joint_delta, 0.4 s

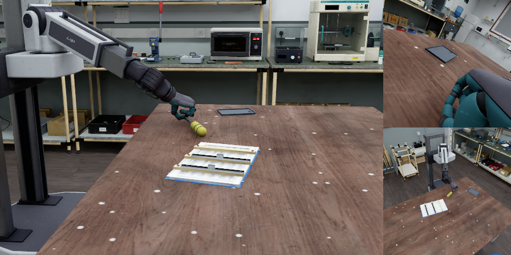R joints 29 69 102 53 -60 -75, 632 -150 770, 7 26 -96, 89 42 18, 0, tips 18 43 103, 20 54 103, 7 32 70, -8 29 64, -17 31 57. Torso joints 645. Base. Camera 788 -1726 1165, -8 96 -26, 100 8 0

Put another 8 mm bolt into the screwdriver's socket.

R524470498624498385501t500505496i500496498m500500501r500501499l501500501 B500500500
